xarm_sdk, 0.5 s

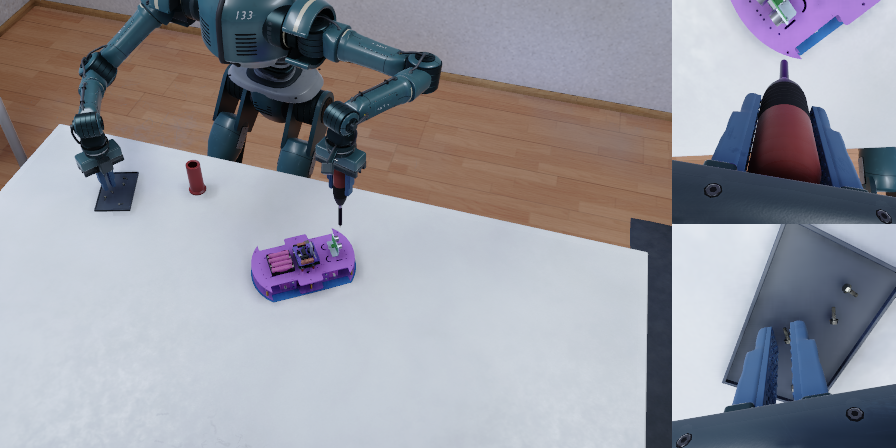R 507 -169 32, -1 0 -100, -92 39 0, 12. L 357 470 198, -1 0 -100, -9 -100 0, 35. Base. Camera 1404 1029 1378, -59 -32 -74, -48 88 0
right.set_servo_cartesian([507.2, -168.6, 31.8, 179.8, -0.4, -113.1])
right.set_gripper_position(90)
left.set_servo_cartesian([357.5, 470.4, 197.6, 180.0, 0.3, -5.0])
left.set_gripper_position(274)
base.move(0.0, 0.0, 0.0)

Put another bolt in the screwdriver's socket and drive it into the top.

right.set_servo_cartesian([506.7, -168.9, 30.7, 180.0, -0.1, -112.6])
left.set_servo_cartesian([357.6, 470.2, 193.7, 180.2, 0.3, -4.9])
left.set_gripper_position(1)
base.move(0.0, 0.1, 0.0)
